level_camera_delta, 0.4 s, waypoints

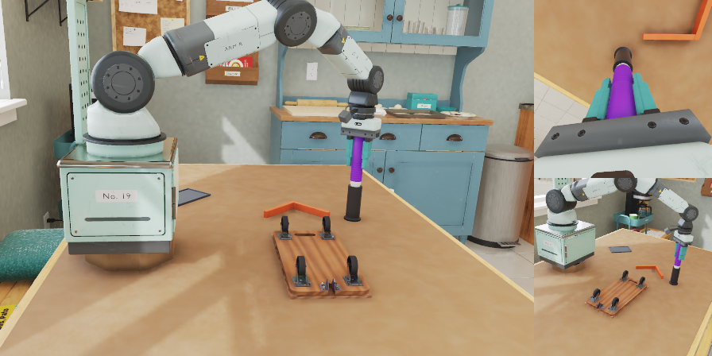R 259 290 1279, 0 100 0, -87 0 50, 32. Camera 453, 1 26 97, 100 -4 0

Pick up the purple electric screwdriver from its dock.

R499457498500500500469
